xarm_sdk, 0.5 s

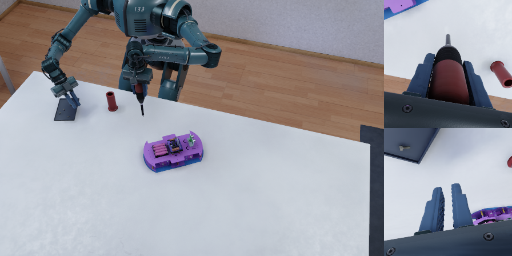R 503 -73 76, 11 56 -82, -96 26 6, 12. L 435 255 246, 0 0 -100, 22 -98 0, 35. Base. Camera 1404 1029 1378, -59 -32 -74, -48 88 0
right.set_servo_cartesian([503.3, -73.1, 75.7, 176.1, 34.9, -107.5])
right.set_gripper_position(90)
left.set_servo_cartesian([434.7, 254.5, 245.8, -179.9, -0.1, 12.6])
left.set_gripper_position(274)
base.move(0.0, 0.0, 0.0)

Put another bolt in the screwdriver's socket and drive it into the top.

right.set_servo_cartesian([506.0, -156.5, 53.2, 179.5, 4.1, -112.3])
left.set_servo_cartesian([392.8, 370.0, 232.0, -179.5, 0.2, 3.0])
left.set_gripper_position(1)
base.move(0.0, 0.1, 0.0)
